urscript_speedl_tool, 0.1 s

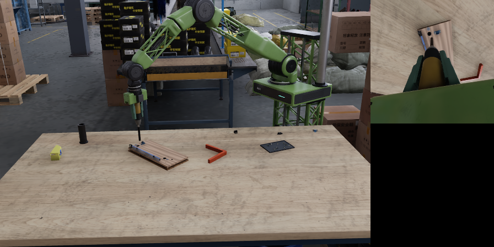R -262 663 1788, 3 100 -2, 71 -1 70, 34. Base. Camera 845, -1 37 93, 100 3 0

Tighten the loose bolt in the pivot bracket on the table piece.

speedl(in_tool([0.000, 0.000, 0.000, 0.00, 0.00, 0.00]), a=5)
rq_move(198)
set_base([0.000, 0.000, 0.00])
